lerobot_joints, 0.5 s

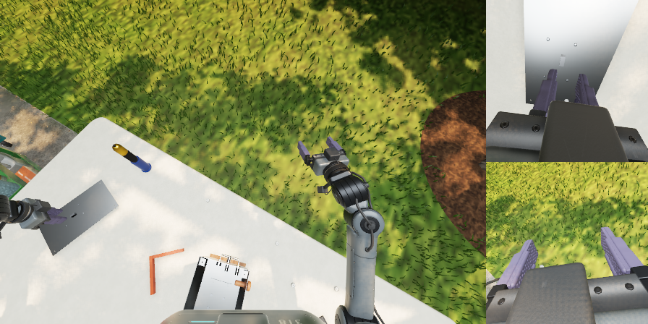R joints -15 7 9 129 -28 -45 22, 506 -249 1021, 89 15 -43, 17 -99 0, 94. L joints -13 74 1 63 -72 -9 13, 279 711 854, 0 0 -100, -73 -68 0, 30. Torso joints 487. Base. Head 0 69. Camera 216 0 1594, 36 0 -93, 0 -100 0
{"right_j1.pos": -14.9, "right_j2.pos": 7.2, "right_j3.pos": 9.2, "right_j4.pos": 128.8, "right_j5.pos": -27.9, "right_j6.pos": -45.1, "right_j7.pos": 22.1, "right_grip.pos": 100, "left_j1.pos": -12.7, "left_j2.pos": 73.6, "left_j3.pos": 1.1, "left_j4.pos": 63.2, "left_j5.pos": -72.0, "left_j6.pos": -8.8, "left_j7.pos": 13.0, "left_grip.pos": 31, "t1.pos": 487.1, "forward.pos": 0.0, "left.pos": 0.0, "turn_left.pos": 0.0, "pan.pos": 0.0, "tilt.pos": 68.8}

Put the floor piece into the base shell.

{"right_j1.pos": -14.8, "right_j2.pos": 7.2, "right_j3.pos": 9.2, "right_j4.pos": 128.8, "right_j5.pos": -28.0, "right_j6.pos": -45.1, "right_j7.pos": 22.2, "right_grip.pos": 100, "left_j1.pos": -4.7, "left_j2.pos": 69.5, "left_j3.pos": -5.9, "left_j4.pos": 56.3, "left_j5.pos": -69.9, "left_j6.pos": -10.7, "left_j7.pos": 7.7, "left_grip.pos": 31, "t1.pos": 487.2, "forward.pos": 0.0, "left.pos": 0.0, "turn_left.pos": 0.0, "pan.pos": 0.0, "tilt.pos": 68.8}
